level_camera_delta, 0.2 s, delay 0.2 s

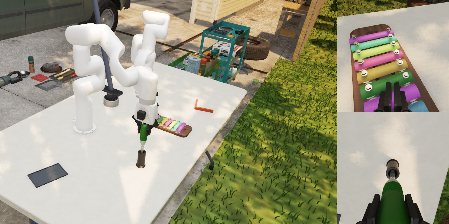R -15 793 1202, 0 100 0, 90 0 -43, 35. L 35 951 1645, 57 57 -59, -71 -1 -70, 3. Camera 1010, 6 49 87, 99 -12 0

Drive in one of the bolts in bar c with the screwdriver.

R511451518500500500490 L500500500500500500503
